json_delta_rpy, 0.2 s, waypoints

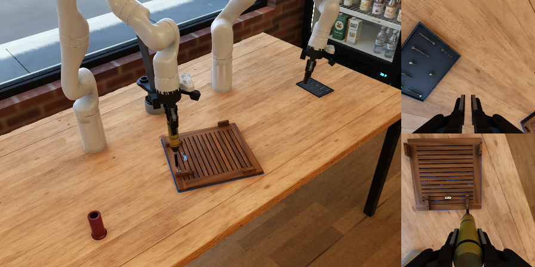R 427 -191 996, 2 0 -100, 91 -41 1, 33. L 357 562 849, 1 -29 -96, 58 -78 24, 11. Camera 1337 -752 1770, -64 47 -61, 62 79 -4

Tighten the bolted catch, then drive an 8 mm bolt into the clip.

{"right": {"position": {"x": 0.0, "y": 0.1, "z": 1.0}, "grip": 0.27}, "left": {"position": {"x": -3.7, "y": 19.6, "z": 1.2}, "rotation": {"roll": 3.7, "pitch": 2.0, "yaw": 8.6}}}
